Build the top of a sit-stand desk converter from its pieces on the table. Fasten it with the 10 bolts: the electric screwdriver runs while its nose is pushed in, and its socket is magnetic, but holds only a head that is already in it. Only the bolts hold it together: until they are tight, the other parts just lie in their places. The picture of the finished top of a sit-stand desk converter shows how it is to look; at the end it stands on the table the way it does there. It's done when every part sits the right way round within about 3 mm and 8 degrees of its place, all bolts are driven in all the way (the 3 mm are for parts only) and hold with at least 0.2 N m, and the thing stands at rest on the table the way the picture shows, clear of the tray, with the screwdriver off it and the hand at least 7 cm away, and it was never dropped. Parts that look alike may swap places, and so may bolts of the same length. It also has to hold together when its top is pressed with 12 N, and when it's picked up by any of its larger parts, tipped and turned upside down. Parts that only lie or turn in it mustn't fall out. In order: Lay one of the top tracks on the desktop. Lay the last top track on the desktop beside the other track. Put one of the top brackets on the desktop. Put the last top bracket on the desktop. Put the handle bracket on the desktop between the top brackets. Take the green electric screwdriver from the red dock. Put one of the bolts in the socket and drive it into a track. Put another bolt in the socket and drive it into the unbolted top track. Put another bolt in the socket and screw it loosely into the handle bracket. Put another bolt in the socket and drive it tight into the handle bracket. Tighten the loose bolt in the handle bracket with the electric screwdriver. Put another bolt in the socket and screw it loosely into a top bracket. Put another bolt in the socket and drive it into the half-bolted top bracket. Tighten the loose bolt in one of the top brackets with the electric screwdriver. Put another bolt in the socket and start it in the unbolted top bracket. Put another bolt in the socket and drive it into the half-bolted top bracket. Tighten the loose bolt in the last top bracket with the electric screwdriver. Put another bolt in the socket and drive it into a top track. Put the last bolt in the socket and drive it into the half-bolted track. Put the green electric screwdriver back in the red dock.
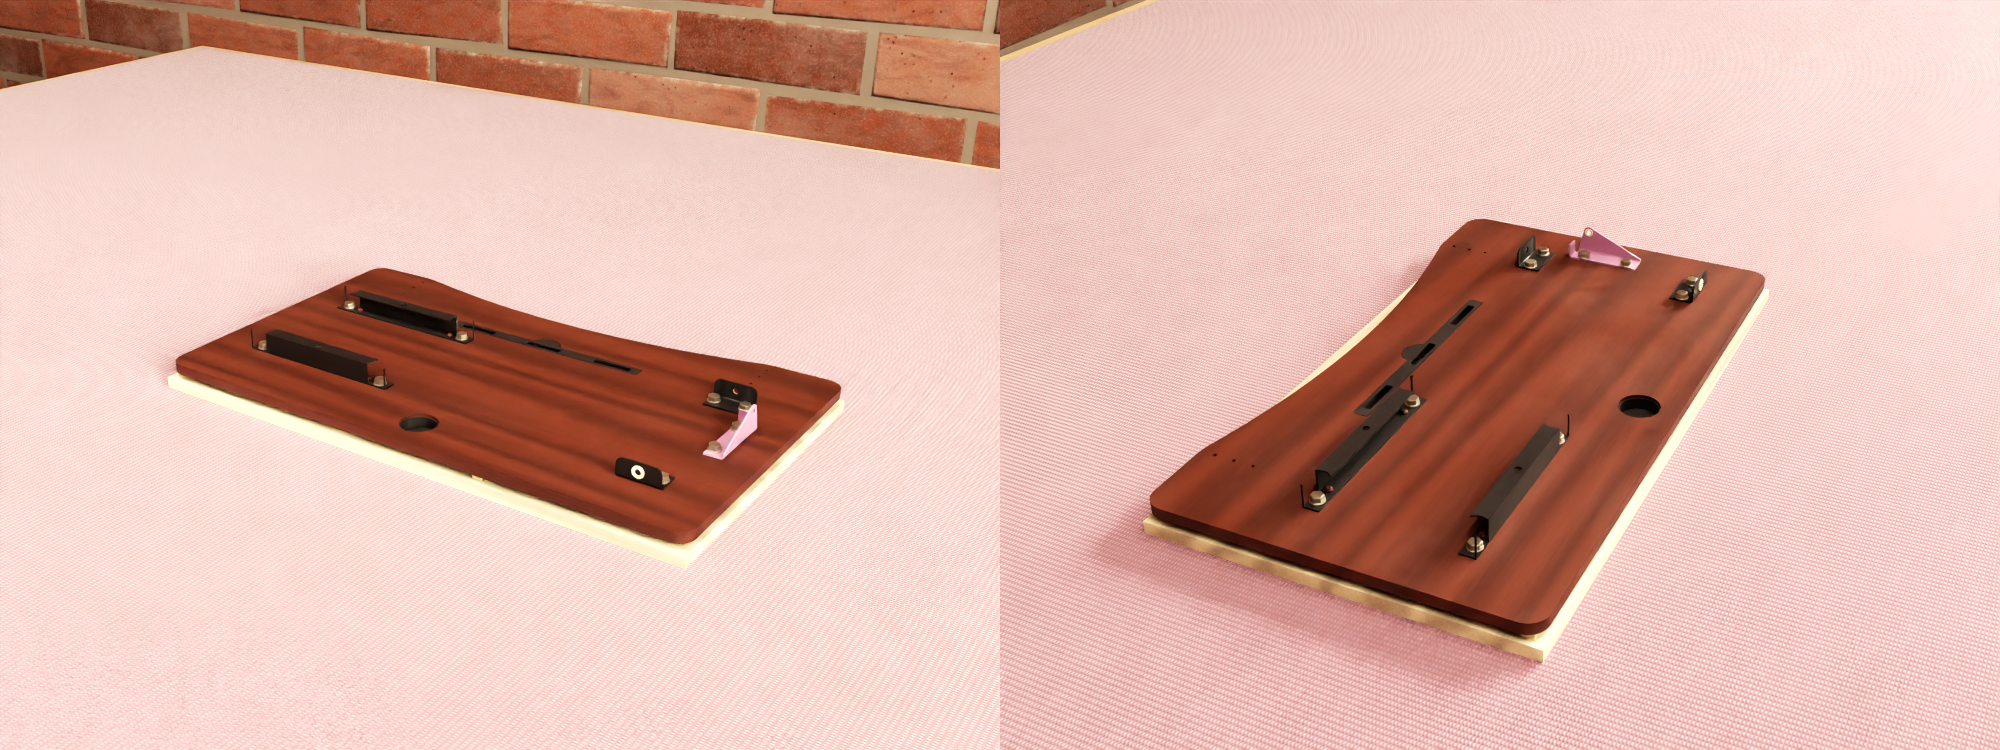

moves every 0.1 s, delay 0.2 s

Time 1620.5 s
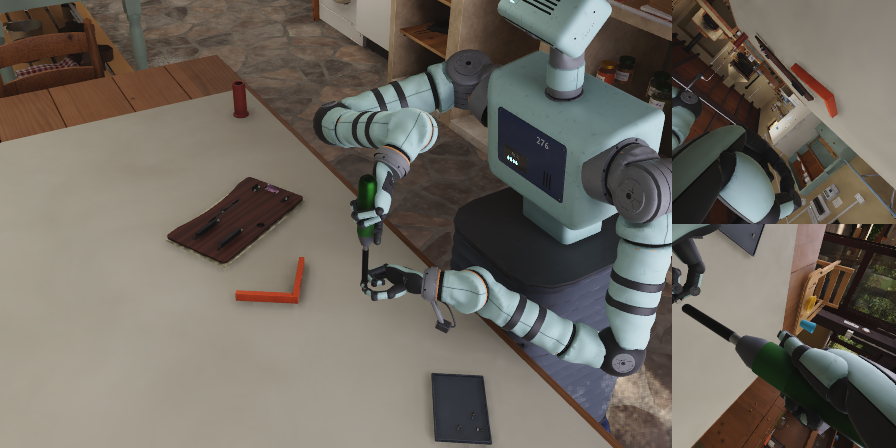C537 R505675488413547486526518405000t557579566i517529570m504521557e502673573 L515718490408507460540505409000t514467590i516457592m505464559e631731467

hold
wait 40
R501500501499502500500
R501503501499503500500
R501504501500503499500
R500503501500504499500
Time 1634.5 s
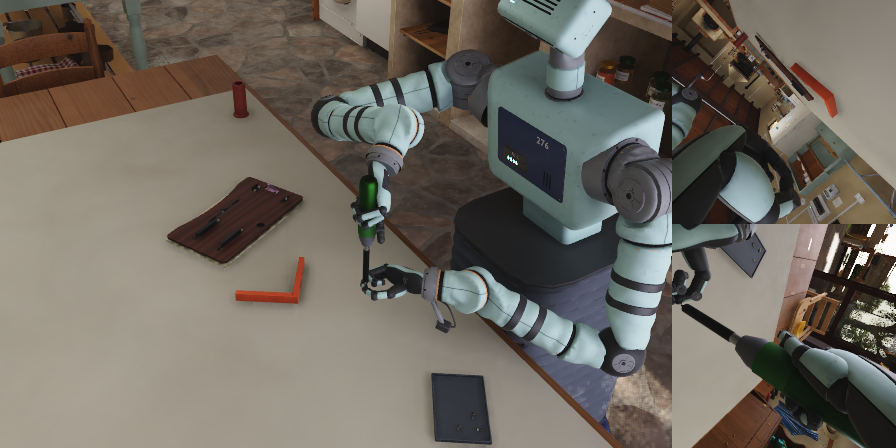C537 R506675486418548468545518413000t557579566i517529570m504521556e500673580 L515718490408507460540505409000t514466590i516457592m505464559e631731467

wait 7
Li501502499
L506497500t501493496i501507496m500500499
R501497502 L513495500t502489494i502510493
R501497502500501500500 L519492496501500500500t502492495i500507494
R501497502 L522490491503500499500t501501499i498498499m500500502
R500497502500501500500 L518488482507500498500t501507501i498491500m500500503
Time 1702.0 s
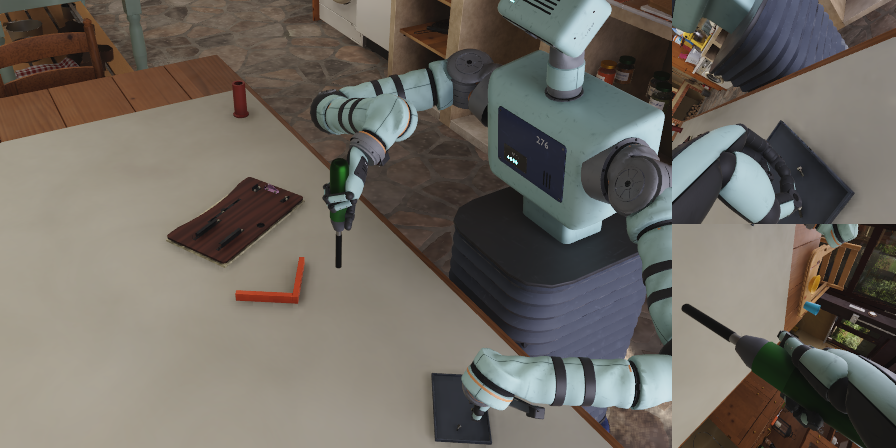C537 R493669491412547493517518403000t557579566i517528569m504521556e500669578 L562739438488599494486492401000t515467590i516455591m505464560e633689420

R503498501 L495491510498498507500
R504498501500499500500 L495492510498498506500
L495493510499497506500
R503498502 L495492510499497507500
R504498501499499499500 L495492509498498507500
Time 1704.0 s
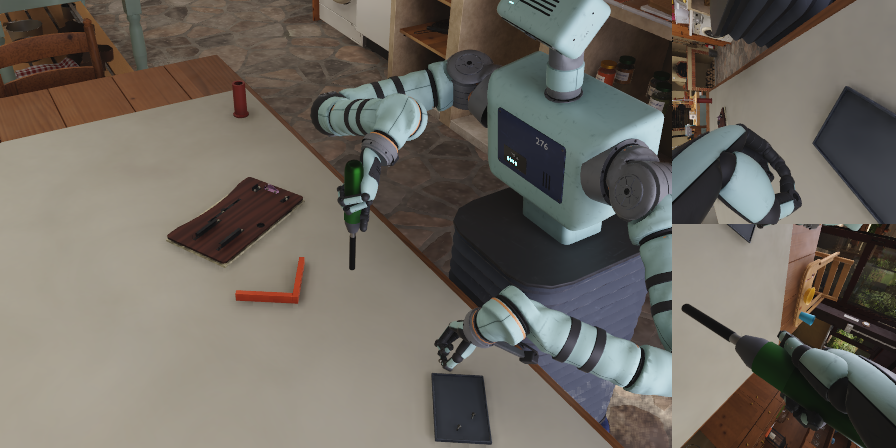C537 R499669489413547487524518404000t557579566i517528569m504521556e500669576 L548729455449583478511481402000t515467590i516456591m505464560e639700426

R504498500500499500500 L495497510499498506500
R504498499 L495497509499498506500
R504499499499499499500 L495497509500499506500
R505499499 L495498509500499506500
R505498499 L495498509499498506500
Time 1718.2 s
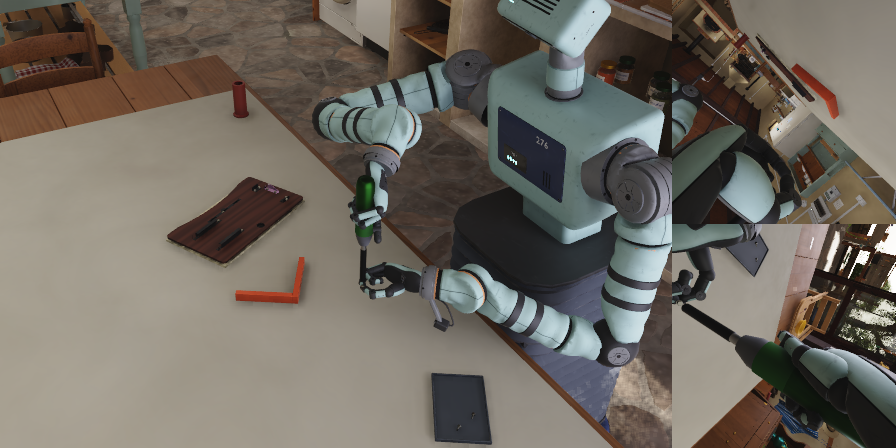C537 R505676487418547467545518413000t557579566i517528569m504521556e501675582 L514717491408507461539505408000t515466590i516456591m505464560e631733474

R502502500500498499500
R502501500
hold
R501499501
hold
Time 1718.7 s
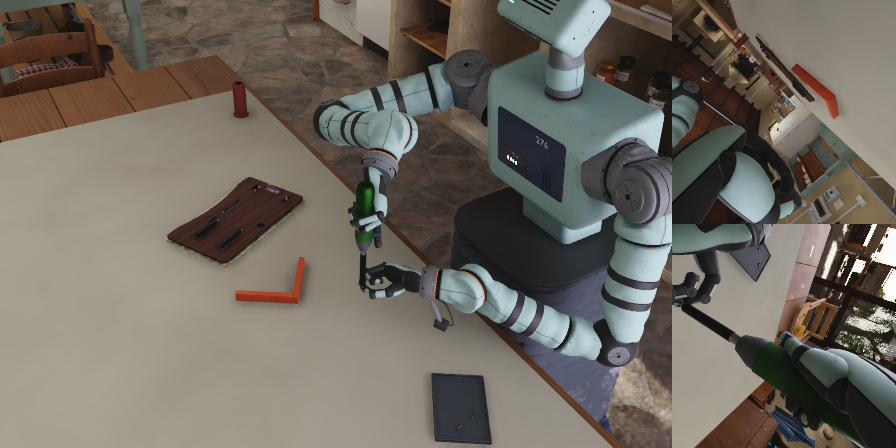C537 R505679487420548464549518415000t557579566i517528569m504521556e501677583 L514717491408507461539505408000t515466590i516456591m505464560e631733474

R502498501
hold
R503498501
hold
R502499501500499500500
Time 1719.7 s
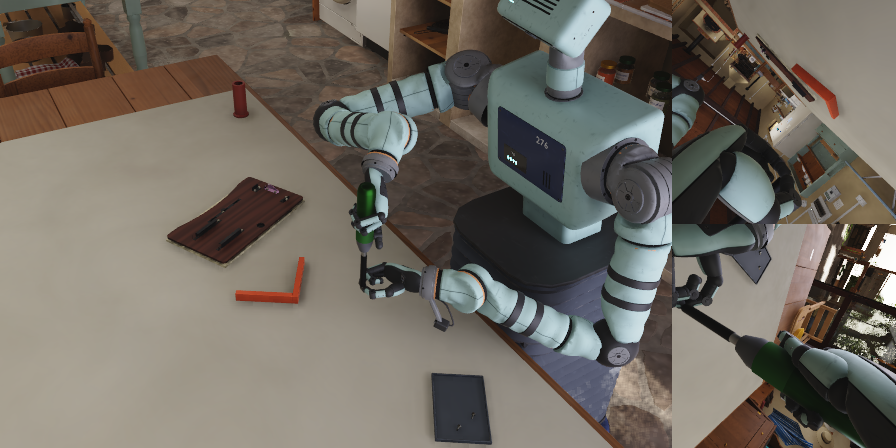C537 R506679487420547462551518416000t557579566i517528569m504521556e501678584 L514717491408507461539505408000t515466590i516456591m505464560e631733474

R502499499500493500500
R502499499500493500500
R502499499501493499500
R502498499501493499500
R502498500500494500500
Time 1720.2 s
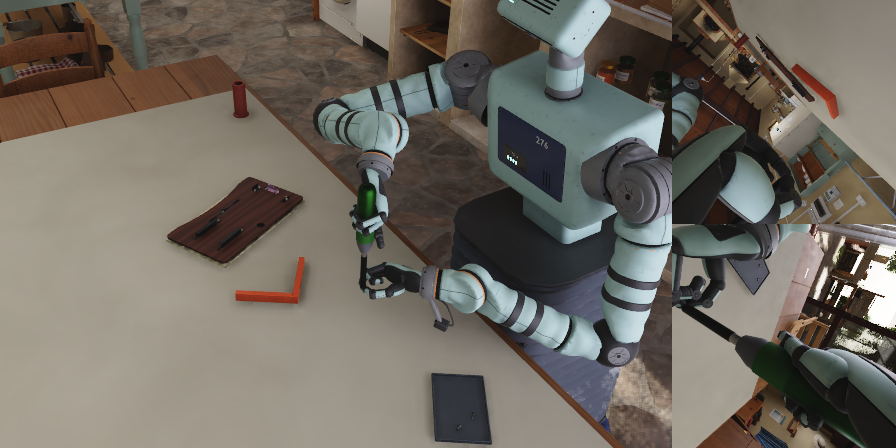C537 R506680485426547452562518423000t557579566i517528569m504521556e501678587 L514718491408507461539505408000t515466590i516456591m505464560e631733474

R502498500500495500500
R502498500500496499500
R502499500500497499500
R502499500 L501498500
hold
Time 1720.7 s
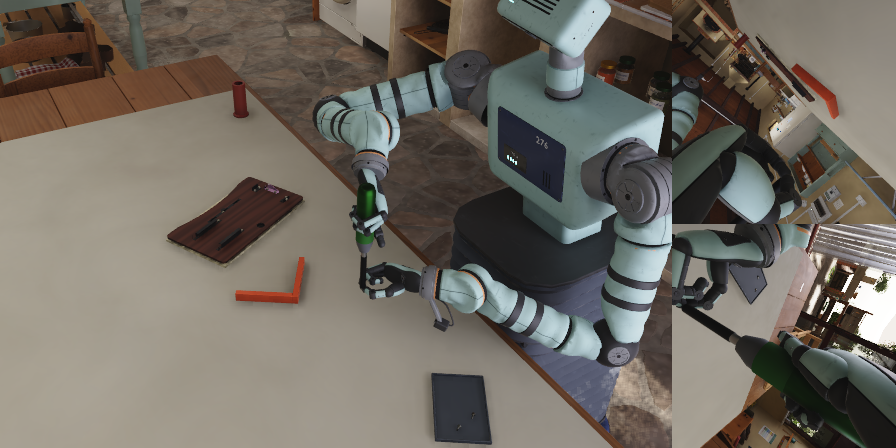C537 R507680484432548444570518430000t557579566i517528569m504521556e501677589 L514717491408507461539505408000t515467590i516456591m505464560e631733474

hold
hold
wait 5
R502497500
R502495500
R502494501501499500500
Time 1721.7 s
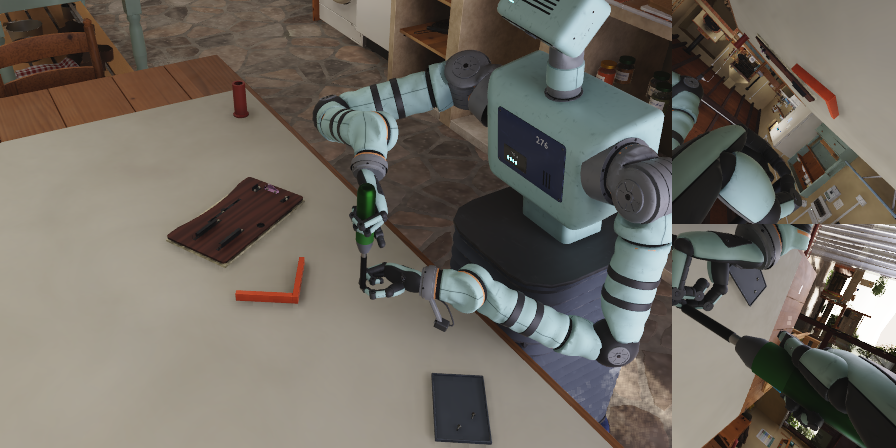C537 R507680484433548443571517431000t557579566i517528569m504521556e501677589 L514717491408507461539505408000t515467590i516456591m505464560e631733474

R502493501
R501492501
R501492501
R501492501
R501493501
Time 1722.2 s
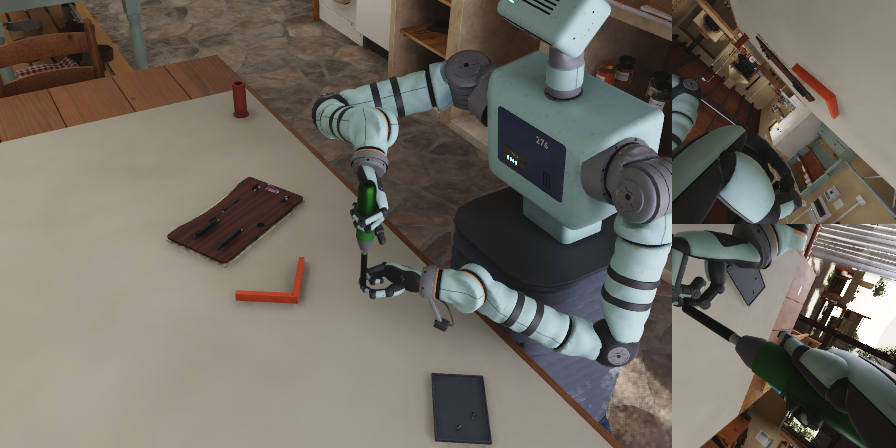C537 R507678484433548443571518432000t557579566i517528569m504521556e500675589 L514717491408507461539505408000t515467590i516456591m505464560e631733474

R502494501
R502495501
R501496500
R501497500
hold
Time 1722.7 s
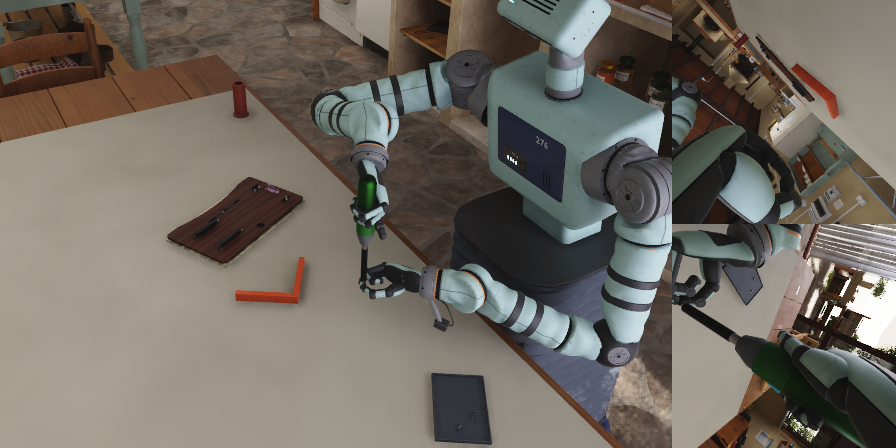C537 R507675484433548443571518432000t557579566i517528569m504521556e500674588 L514717491408507461539505408000t515467590i516456591m505464560e631733474

hold
hold
hold
hold
hold
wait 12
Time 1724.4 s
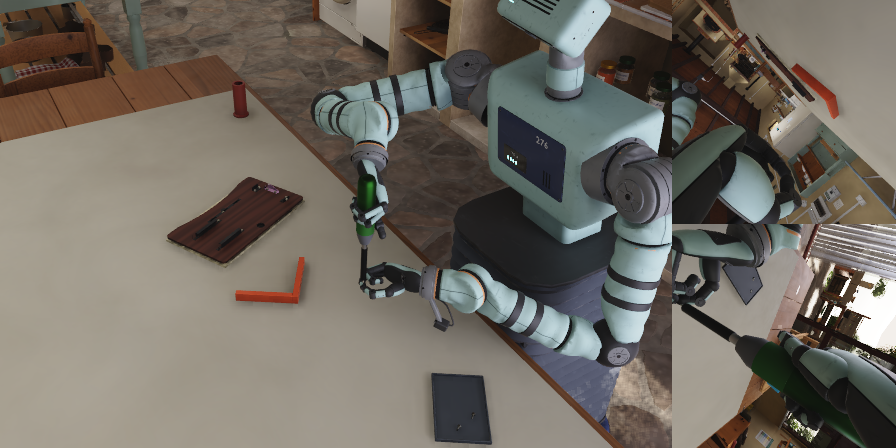C537 R507675484433548443571518432000t557579566i517528569m504521556e500673588 L514717491408507461539505408000t515467590i516456591m505464560e631733474

hold
hold
hold
hold
hold
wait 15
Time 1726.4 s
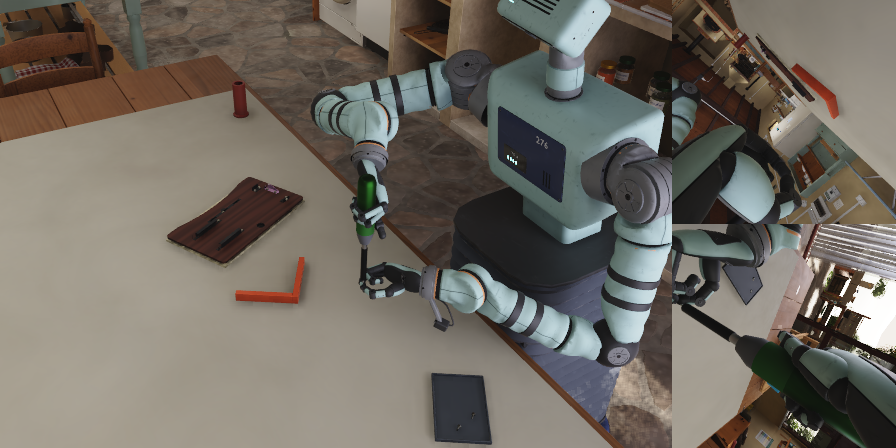C537 R507675484433548443571518432000t557579566i517528569m504521556e500673588 L514717491408507461539505408000t515467590i516456591m505464560e631733474

hold
hold
hold
hold
hold
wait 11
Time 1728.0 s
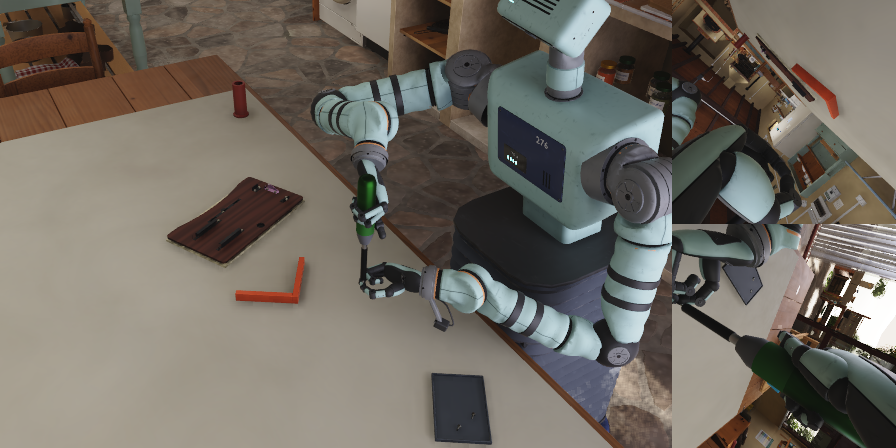C537 R507675484433548443571518432000t557579566i517528569m504521556e500673588 L514717491408507461539505408000t515467590i516456591m505464560e631733474

hold
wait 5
L505498500t501495498i501505498
R501498501500501500500 L512496500t502489494i502509494m500500499
R501497501 L519495496501500500500t501492495i501507495
R501497501501501500500 L525493491503500500500t500498498i500500498m500500501
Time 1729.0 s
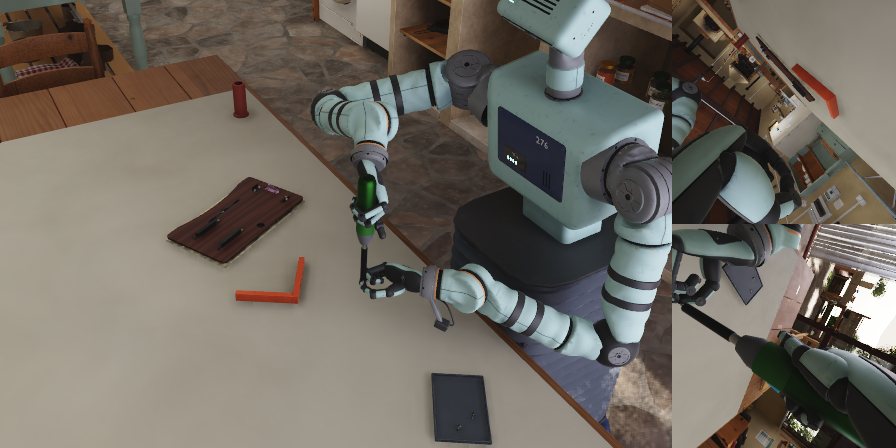C537 R507675484433548443571518432000t557579566i517528569m504521556e500673588 L514717491408507461539505408000t515466590i516457591m505464560e632733474

R500497502501502500500 L525493482506500499500t500506501i499493501m500500503
R500497503500503500500 L522495473509500497500t500508502i498491502m500500503
R498498504500504500500 L516495466512499496500t500507501
R496499506500505500500 L508495460515499495500i499496500e509486468
R495499508500506500500 L504490460517499494500
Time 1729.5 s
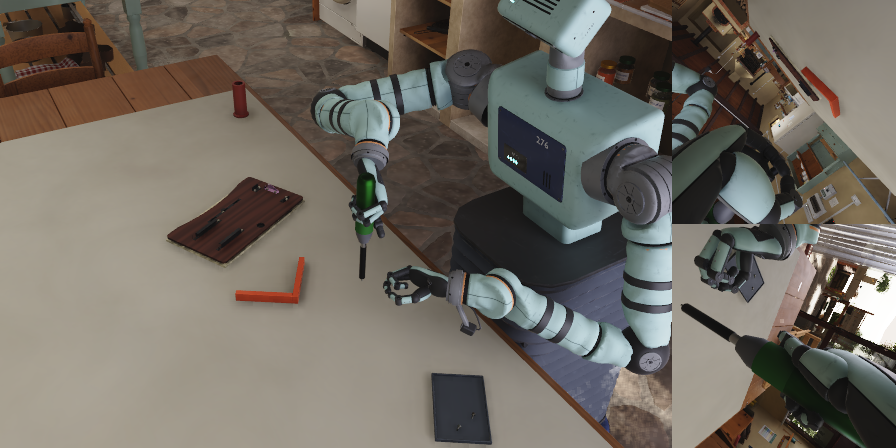C537 R506675485431548445569518430000t557579566i517528569m504521556e500673588 L526715483408513462539512409000t515469590i516452591m505464561e643731466

R493500509500507499500 L504483463517498494500i499499500
R491501510500508499500 L504475467517498494500
R490502512500509500500 L504466470517497494500
R489504514501510500500 L504462473516496494500
R488505515501511500500 L504461474516496494500
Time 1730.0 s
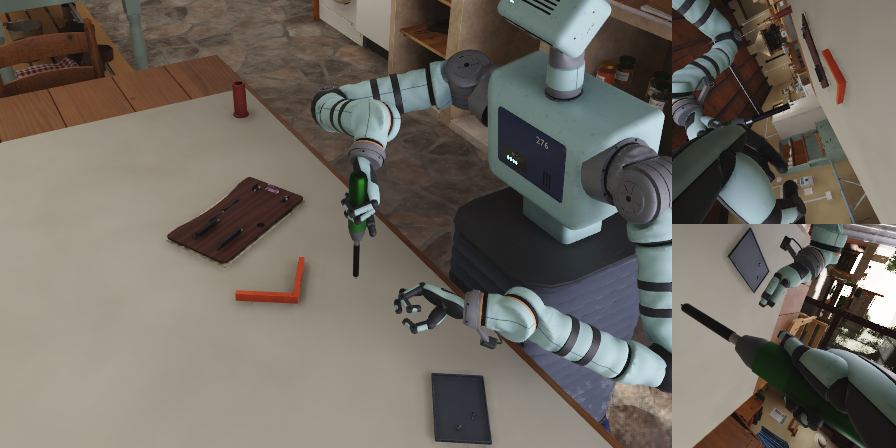C537 R502676489425548454560518422000t557579566i517528569m504521556e500673591 L530709463412535468544536418004t515473590i515448592m505464562e646722449

R487506516500511500500 L505461473516496494500e489482477
R486507516500512500500 L505461473516496494500
R485507516500512500500 L505462474516495493500
R485507516500512500500e503509507 L505463475516494493500
R486507516501511500500 L503469481515494493500
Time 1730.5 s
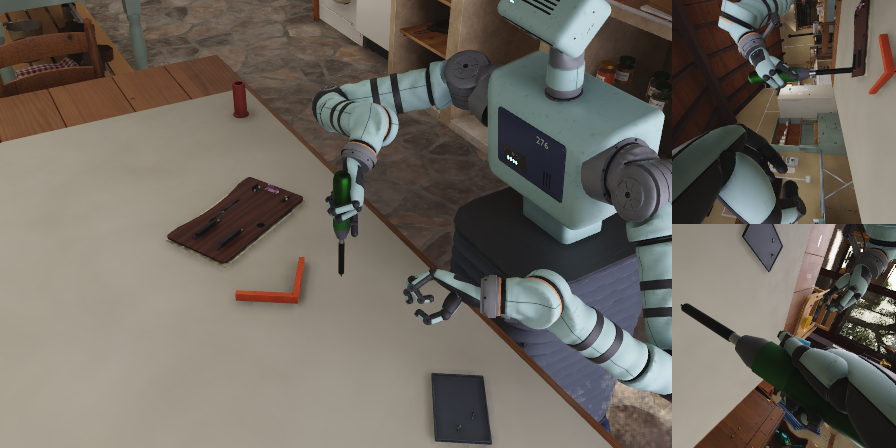C537 R494680498417547470542518411000t557579566i517528569m504521556e500675596 L532689447420555476555553435004t515473590i515448592m505464562e641712436

R487507515501511500500 L500478489515494492500
R487508515500510500500 L497491500515493492500
R488508514500509500500 L493505513514493492500
R490508512500508499500 L489516523514493492500e479511507
R491508511500508499500 L487523529514492492500
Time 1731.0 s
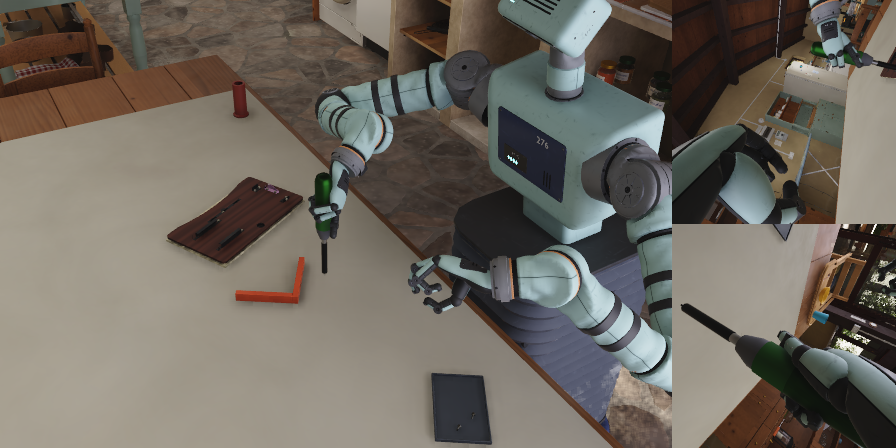C537 R485685506413547488523519404000t557579566i517528569m504521556e502679601 L533676439432572487570559459004t515473590i515448592m505464562e637699425

R493507509500506500500 L487527532514492491500
R495506507500504500500 L488527531513493490500
R497506506500504500500 L488526532513492490500e474519520
R498505504500503500500 L488527532513491490500
R499504503 L487527532512492490500
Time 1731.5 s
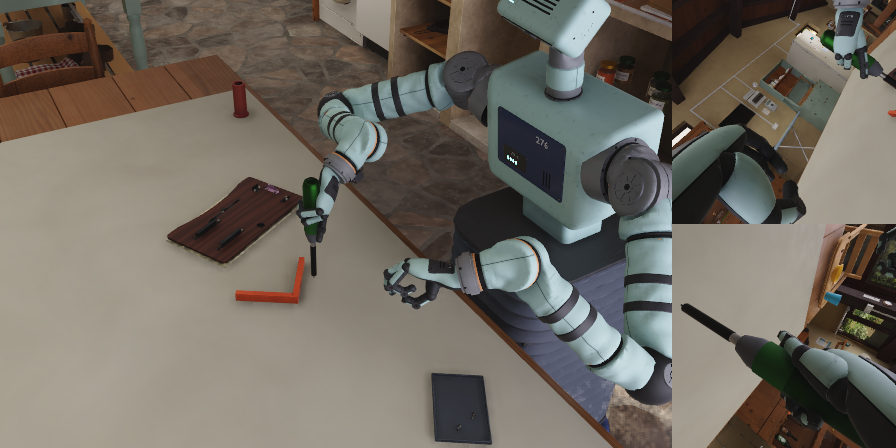C537 R480691512412547499511518402000t557579566i517528569m504521556e503682603 L526690455446584499584553486004t515473590i515448592m505464562e625707431

R500503502500501499500 L487526531511492490500
R500502502 L487526532511491489500
R501501501 L487526532511491489500
L486527531511491489500
R502499500 L486527531510491488500
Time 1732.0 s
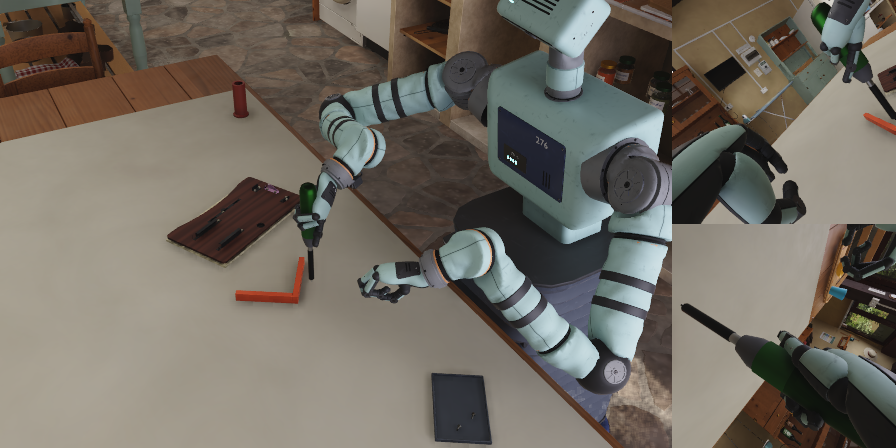C537 R479694513412548502507518402000t557579566i517528569m504521556e504684604 L518706472463592512593535512004t515473590i515448592m505464562e611716445

L487527530509491488500
L488527528509492489500
R502498500 L490525524507493491500e486499514
L493521519505494493500
L496516511504496496500e495499505
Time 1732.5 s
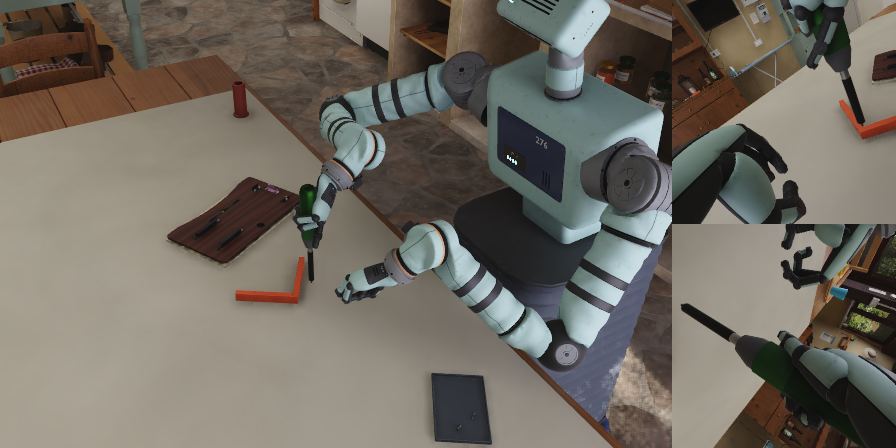C537 R479695513412548502507518402000t557579566i517528569m504521556e504684604 L510722489482595526594510532004t515473590i515448592m505464562e600721461

L499510505
L501504501501500499500
L502501500
R501498500
hold
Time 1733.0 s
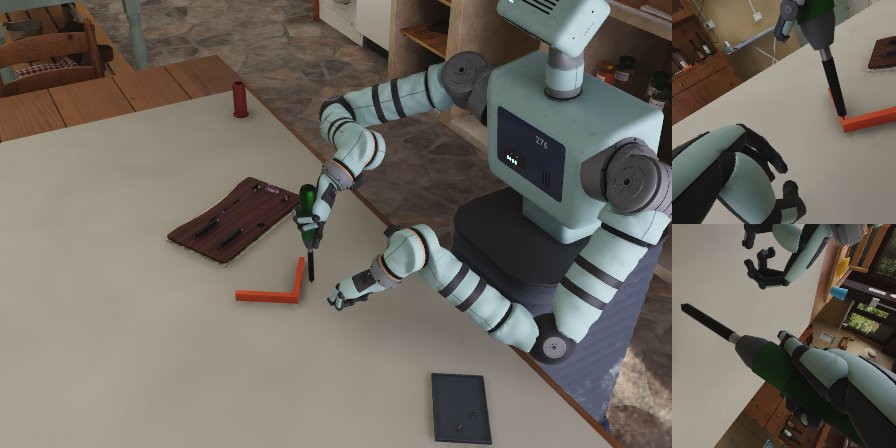C537 R479695513412548502508518402000t557579566i517528569m504521556e504685604 L508731495487594531592500538004t515473590i515448592m505464562e598721464

hold
B500499500
B498493500
L501498500 B495483500
B493473500
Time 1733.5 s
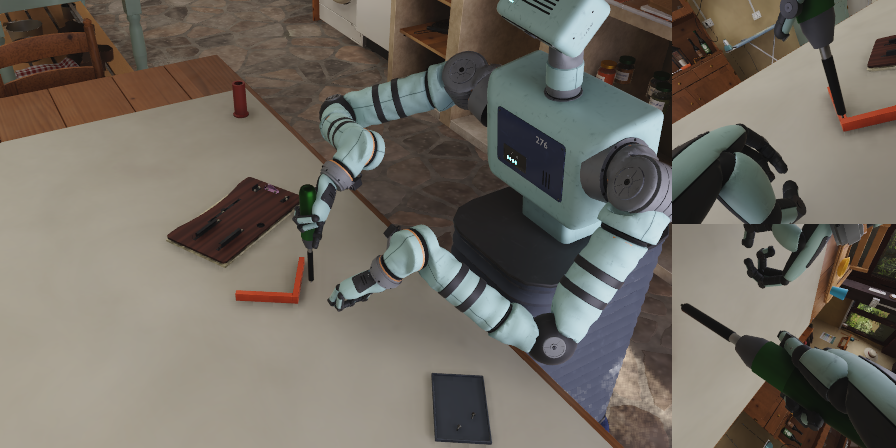C537 R479695513412548502507519402000t557579566i517528569m504521556e504685604 L508731496488594531593500538004t515473590i515448592m505464562e598721464

B490464500
B488456500
B486449500
B484444500
B483440500
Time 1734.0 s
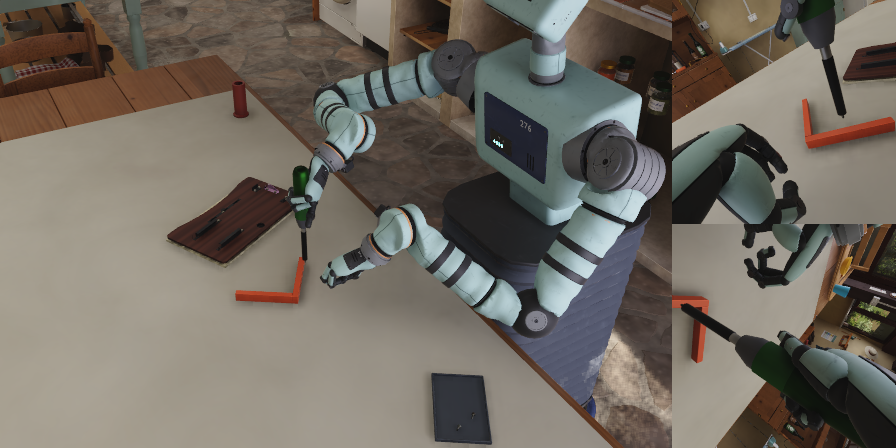C537 R474695533412548502507518402000t557579566i517528569m504521556e500685621 L503731515488594531593500538004t515473590i515448592m505464562e594721480

B483437500
B483436500
B483437500
B483440500
B484444500
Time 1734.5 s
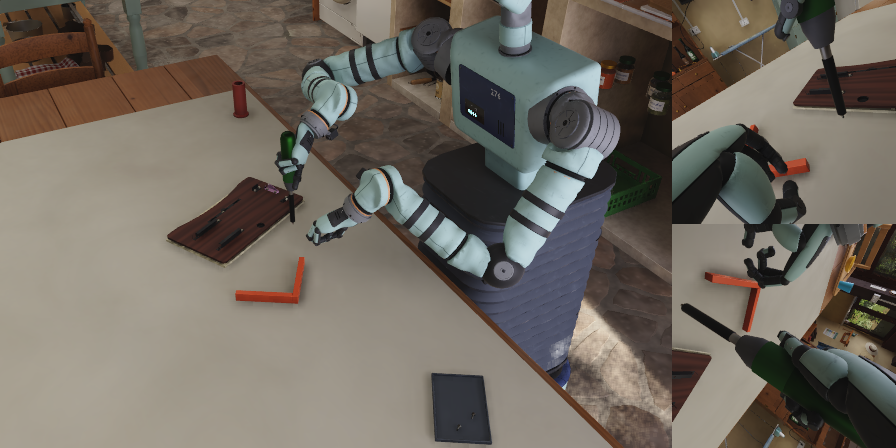C537 R466695567412548502508518402000t557579566i517528569m504521556e492685655 L495731549488594531592500538004t515473590i515448592m505464562e585721514

L502498499500500501500 B486449500
B488456500
B490464500
L502499497 B493473500
B495483500
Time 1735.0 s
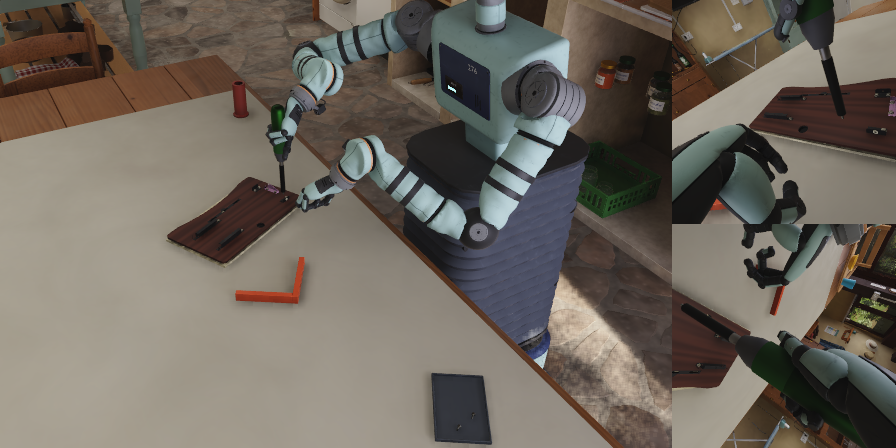C537 R459695596412548502508518402000t557579566i517528569m504521556e485685684 L488731578487594531592500538004t515473590i515448592m505464562e578721544

B498493500
hold
hold
hold
hold
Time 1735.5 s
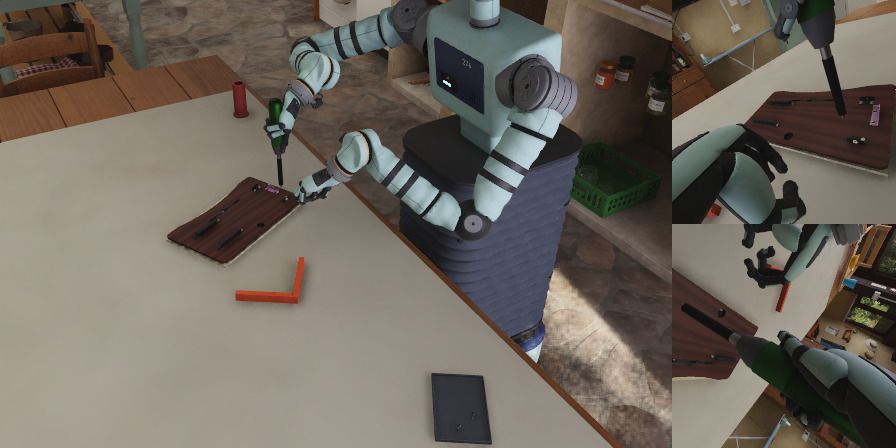C537 R457695601412548502508519402000t557579566i517528569m504521556e483685692 L487731584487594531592500538004t515473590i515448592m505464562e577721552

hold
hold
hold
hold
hold
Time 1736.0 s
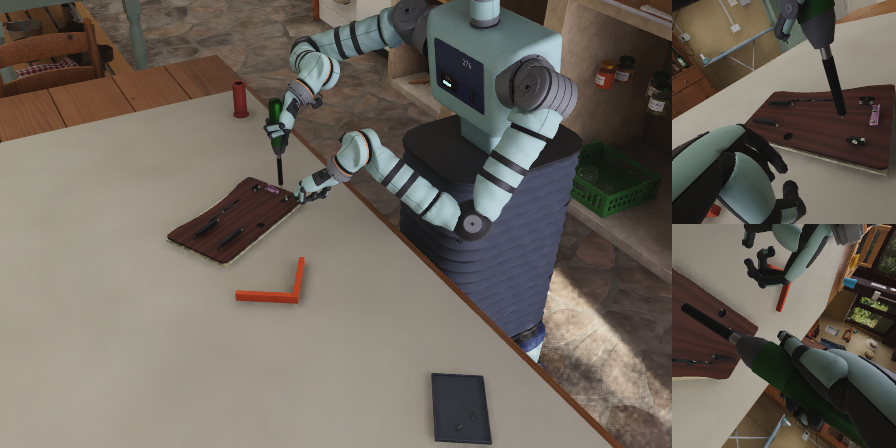C537 R457695602412548502508518402000t557579566i517528569m504521556e483685693 L486731584487594531592500538004t515473590i515448592m505464562e576721552

hold
hold
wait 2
L501499500
R502499500 L501501500
R502502501 L501504501
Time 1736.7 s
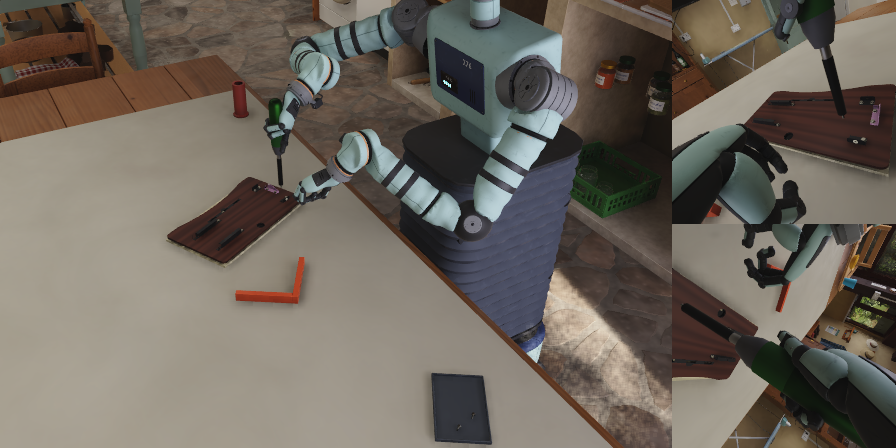C537 R457695602412548502508518402000t557579566i517528569m504521556e483685693 L487731584487594531592500538004t515473590i515448592m505464562e576721552

R502504501 L501507502
R501505501 L501509502
R501507501 L502510502
R501508501 L501510501
R502506501 L501507501
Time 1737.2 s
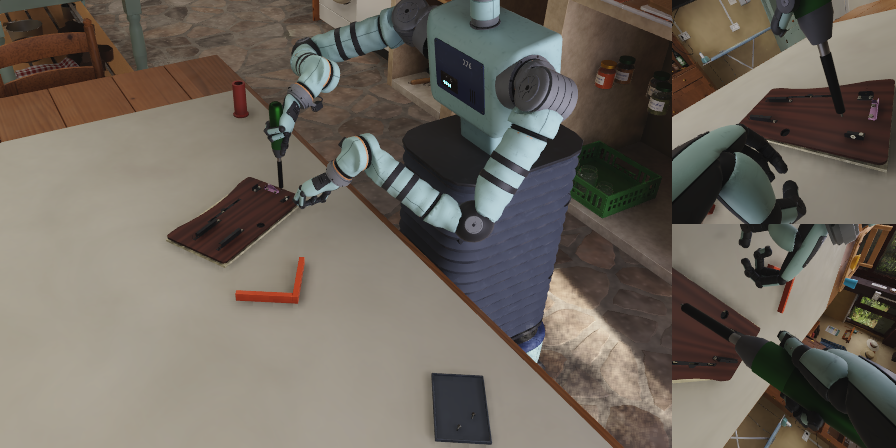C537 R457698602412548502508518402000t557579566i517528569m504521556e483686693 L486735584487594531593500538004t515473590i515448592m505464562e578722552

R502505501 L501503501
R502503501
R502501501
hold
hold
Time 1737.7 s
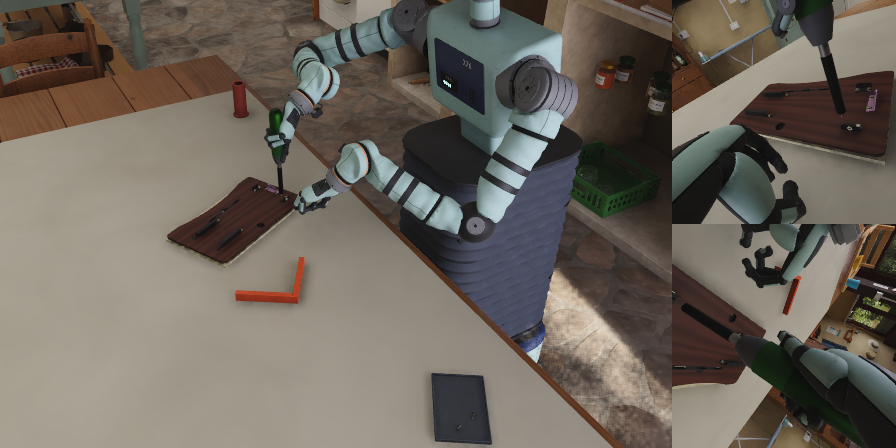C537 R457702603412548502507518402000t557579566i517528569m504521556e485688695 L486738585487594531592500538004t515473590i515448592m505464562e579722553

hold
hold
hold
hold
hold
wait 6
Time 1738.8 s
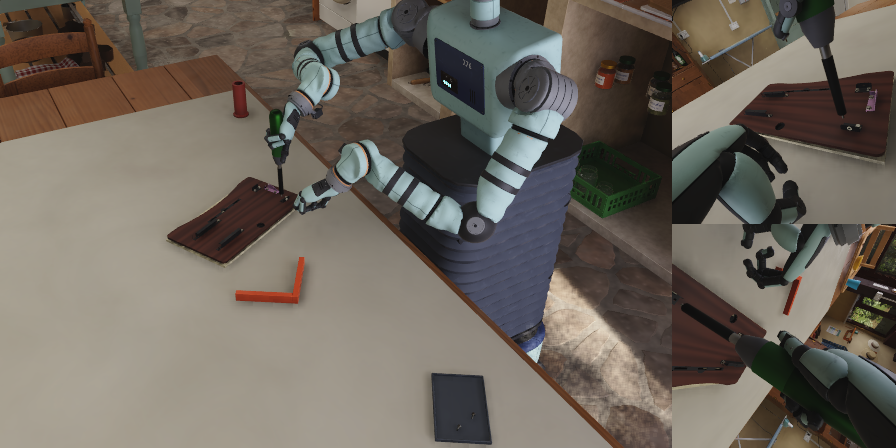C537 R457702603412548502508518402000t557579566i517528569m504521556e485688695 L486738585487594531592500538004t515473590i515448592m505464562e579722553

hold
hold
hold
hold
hold
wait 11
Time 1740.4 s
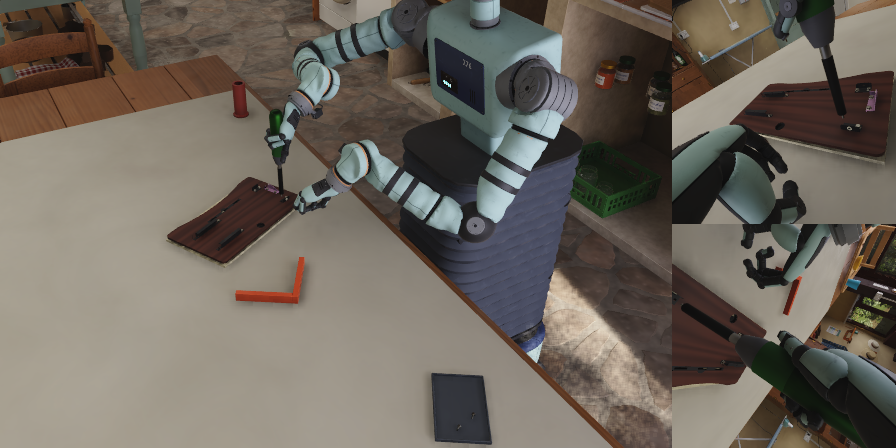C537 R457702603412548502508518402000t557579566i517528569m504521556e485688695 L486738585487594531592500538004t515473590i515448592m505464562e579722553

hold
hold
hold
hold
hold
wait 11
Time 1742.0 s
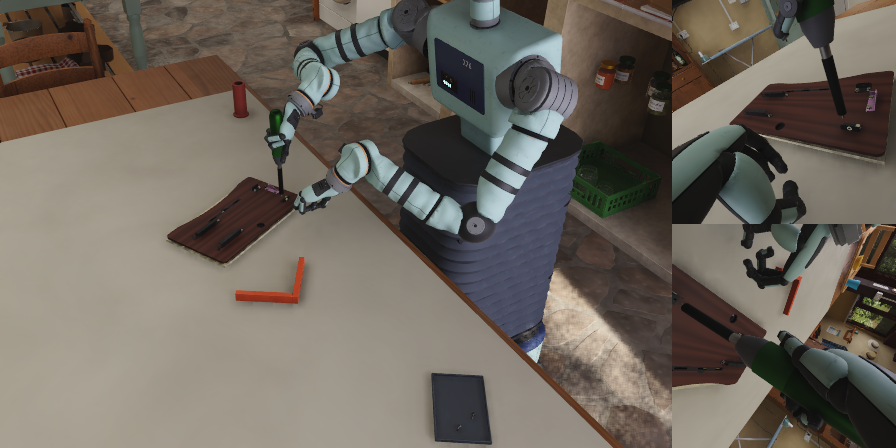C537 R457702603412548502508518402000t557579566i517528569m504521556e485688695 L486738585487594531592500538004t515473590i515448592m505464562e579722553

hold
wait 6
R501499500
R501503500
R501506501
R502505501
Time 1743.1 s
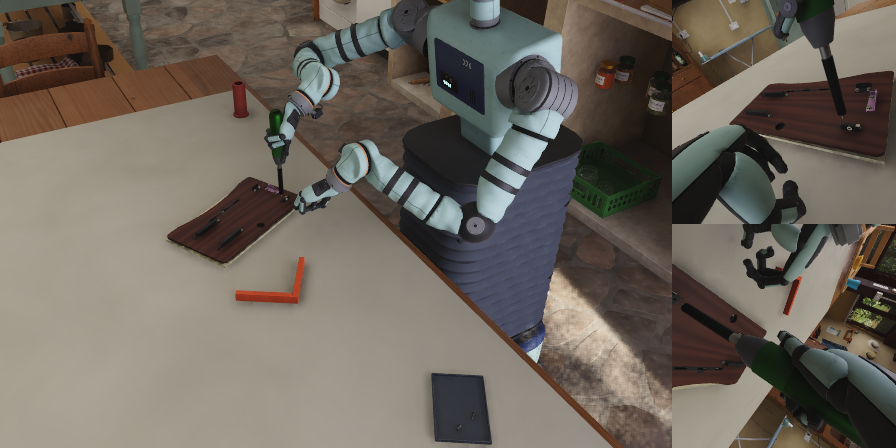C537 R457703603412548502508518402000t557579566i517528569m504521556e485688695 L486738585487594531592500538004t515473590i515448592m505464562e579722553

R502502500
hold
hold
hold
hold
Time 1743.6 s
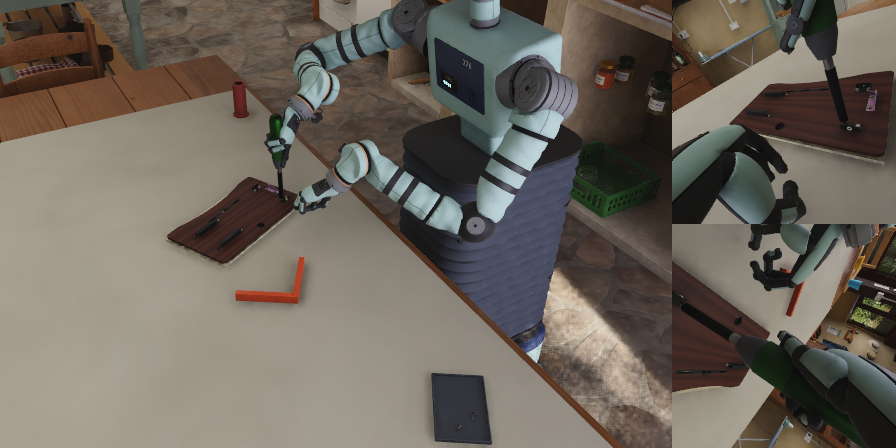C537 R457705603412548502508518402000t557579566i517528569m504521556e485690695 L486738585487594531592500538004t515473590i515448592m505464562e579722553

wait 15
R502499500
R502500501
hold
R502498500
R502498499
hold
R502498499
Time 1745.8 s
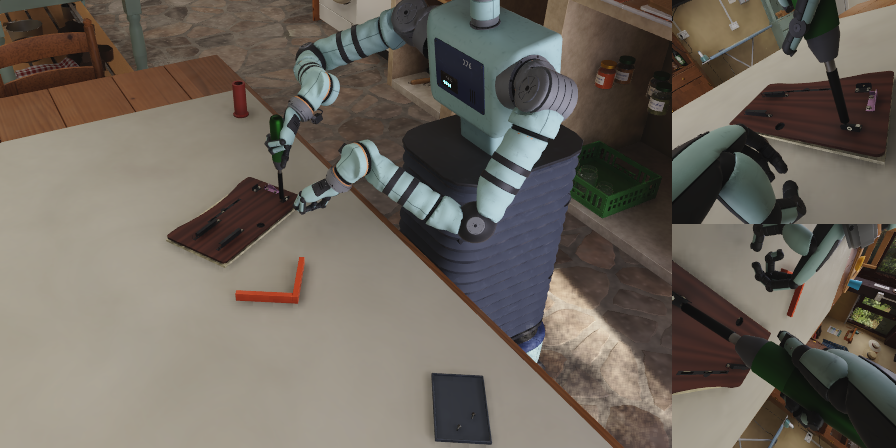C537 R457706603412548502508518402000t557579566i517528569m504521556e486690696 L486738585487594531592500538004t515473590i515448592m505464562e579722553

hold
R501498501
R501498501
R501498499
R502499498
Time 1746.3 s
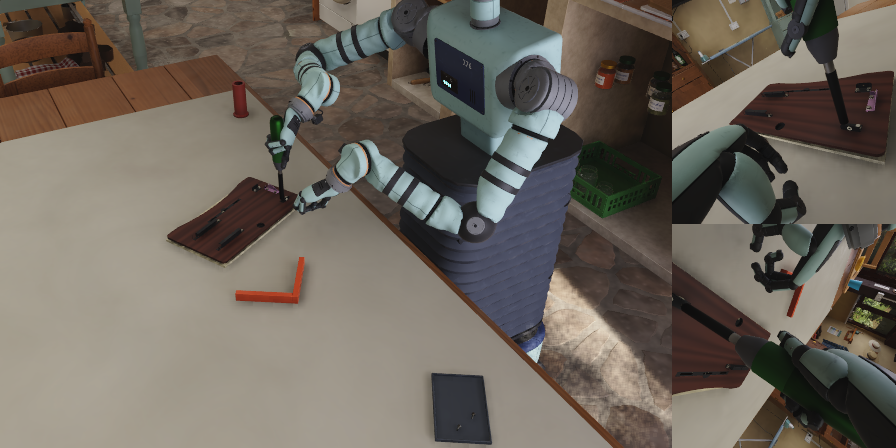C537 R457706603412548502508518402000t557579566i517528569m504521556e486690695 L486738585487594531592500538004t515473590i515448592m505464562e579722553

R502498500
R502498502
R501498500
hold
R502498499
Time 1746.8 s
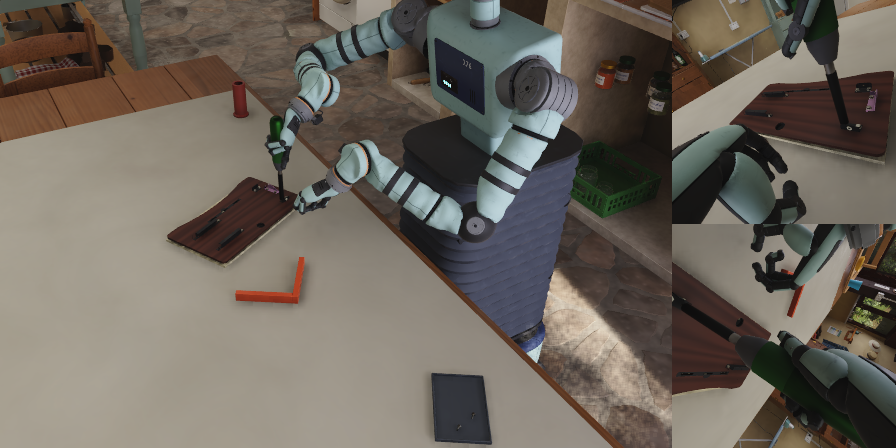C537 R457707603412548502508518402000t557579566i517528569m504521556e486690696 L486738585487594531592500538004t515473590i515448592m505464562e579722553

R503498500
R502497501
R500497501
R501498500
R503498499
